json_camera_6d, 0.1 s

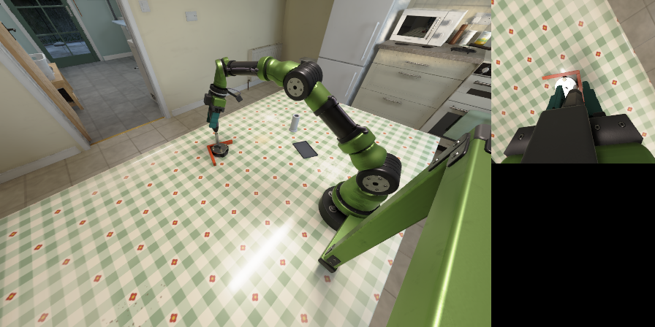R -149 -179 713, -32 75 58, -37 -66 65, 36. Camera 547, 0 -69 -73
{"arm": {"position": [-0.149, -0.179, 0.713], "rotation": [-0.870, 0.007, -0.494, -0.374, -0.663, 0.648], "gripper": 0.036}}

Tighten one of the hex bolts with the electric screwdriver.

{"arm": {"position": [-0.149, -0.183, 0.715], "rotation": [-0.865, 0.008, -0.501, -0.373, -0.678, 0.633], "gripper": 0.026}}
